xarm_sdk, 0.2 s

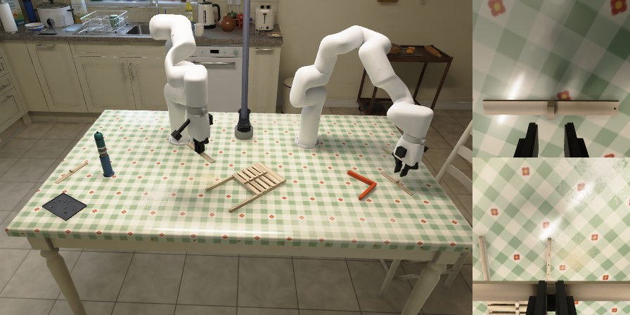R 478 -163 231, 0 -1 -100, -74 -67 1, 7. L 380 674 77, 0 0 -100, 89 46 0, 23. Camera 1507 12 891, -82 -3 -57, -4 100 1
right.set_servo_cartesian([478.4, -163.1, 231.4, 179.6, 0.0, -47.6])
right.set_gripper_position(64)
left.set_servo_cartesian([380.1, 673.9, 76.8, -179.9, 0.0, 117.1])
left.set_gripper_position(224)

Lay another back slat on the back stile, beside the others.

right.set_servo_cartesian([471.9, -122.9, 200.8, 179.7, -0.2, -48.1])
right.set_gripper_position(0)
left.set_servo_cartesian([380.2, 673.5, 77.1, -180.0, 0.0, 117.0])
